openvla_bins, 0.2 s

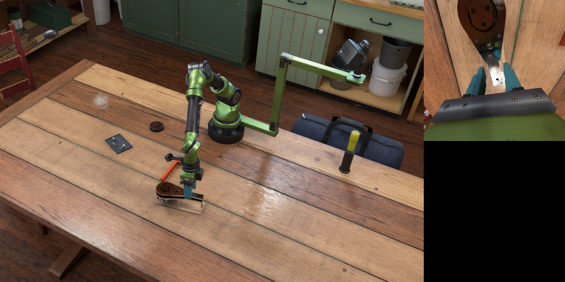R -82 186 1713, -4 76 65, 26 -62 74, 40. Camera 1348, 3 -76 -65

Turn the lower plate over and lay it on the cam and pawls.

129 129 128 128 128 128 109
